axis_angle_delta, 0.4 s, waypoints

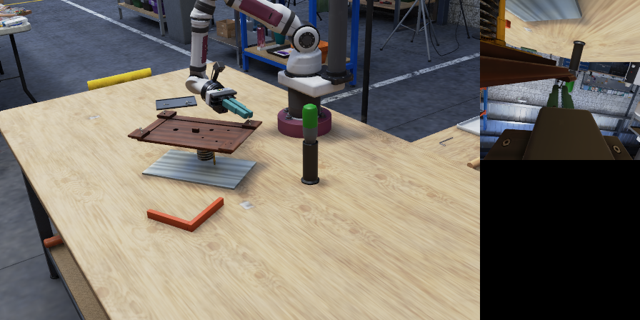R 272 94 147, -8 99 -14, -99 -9 -11, 6. Camera 957 1205 667, -45 -77 -45, -84 53 -6

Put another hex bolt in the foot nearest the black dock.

position: 0.0 0.0 0.2; rotation: -0.95 -0.29 0.11 0.5; gripper: 0.0
